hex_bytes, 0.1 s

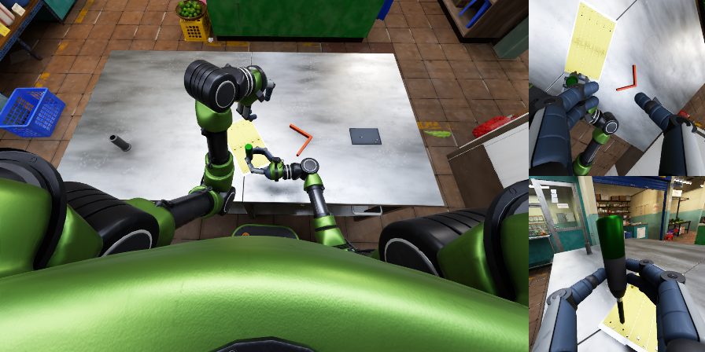R -54 671 348, -84 0 54, 54 1 84, 23, tips 0 -21 145, 12 18 145, -12 19 146. L -16 448 404, 15 93 35, 71 -34 61, 50, tips 0 34 145, 12 -33 146, -12 -33 146. Base. Camera 1577, 0 93 36, 100 0 0

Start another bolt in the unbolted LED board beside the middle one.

800800800800800800EF68008008008008008008008008008008008008008008009AC800800800800800800800800800800800800
